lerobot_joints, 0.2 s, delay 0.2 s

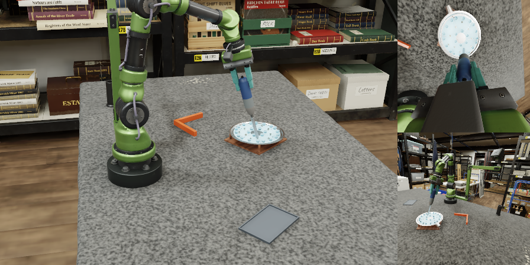R joints -8 4 16 107 -31 66 -59, 381 121 988, 27 -7 -96, 90 -33 28, 34. Camera -90 -1337 1534, 19 88 -43, 98 -21 1
{"j1.pos": -7.8, "j2.pos": 4.3, "j3.pos": 15.8, "j4.pos": 107.1, "j5.pos": -31.2, "j6.pos": 66.1, "j7.pos": -58.8, "grip.pos": 36}

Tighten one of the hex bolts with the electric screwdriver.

{"j1.pos": -6.6, "j2.pos": 7.0, "j3.pos": 15.1, "j4.pos": 102.9, "j5.pos": -30.0, "j6.pos": 70.1, "j7.pos": -63.7, "grip.pos": 0}
